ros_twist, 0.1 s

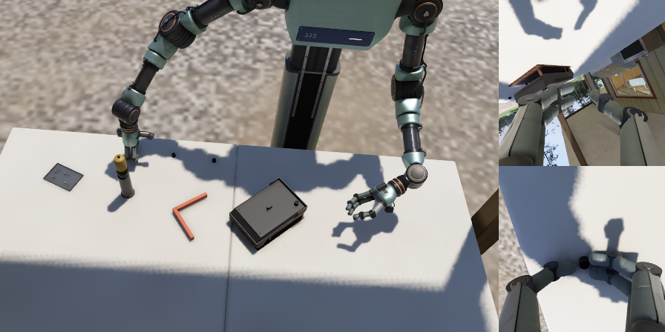R 241 -648 765, -1 0 -100, 100 0 -1, 16, tips 0 -16 128, 12 17 130, -12 17 130. L 501 123 880, 47 -83 -32, 83 29 47, 23, tips 0 21 145, 12 -19 146, -12 -19 146. Base. Camera 1279 -284 2164, -59 4 -81, -4 100 7

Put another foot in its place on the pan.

right_twist: {linear: {x: 0.002, y: 0.000, z: -0.012}, angular: {x: 0.00, y: 0.00, z: 0.00}}
right_gripper: {position: 0.013}
right_thumb: {thumb_x: 0.000, thumb_y: 0.011, thumb_z: -0.007}
right_index: {index_x: 0.000, index_y: -0.012, index_z: -0.004}
right_middle: {middle_x: 0.000, middle_y: -0.013, middle_z: -0.004}
left_twist: {linear: {x: 0.000, y: 0.000, z: 0.000}, angular: {x: 0.00, y: 0.00, z: 0.00}}
left_gripper: {position: 0.023}
left_thumb: {thumb_x: 0.000, thumb_y: 0.000, thumb_z: 0.000}
left_index: {index_x: 0.000, index_y: 0.000, index_z: 0.000}
left_middle: {middle_x: 0.000, middle_y: 0.000, middle_z: 0.000}
cmd_vel: {linear: {x: 0.000, y: 0.000}, angular: {z: 0.00}}
